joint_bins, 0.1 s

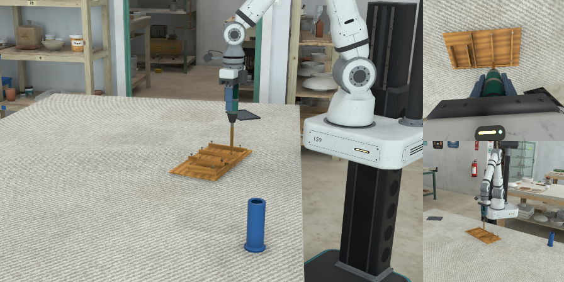R joints 42 12 129 1 39 25, 345 -257 945, 1 1 -100, -93 -37 -1, 35. Torso joints 480. Base. Camera 1557 851 1335, -68 -67 -30, -71 71 1

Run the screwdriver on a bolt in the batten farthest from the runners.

131 128 124 128 132 126 59 128 128 128 128
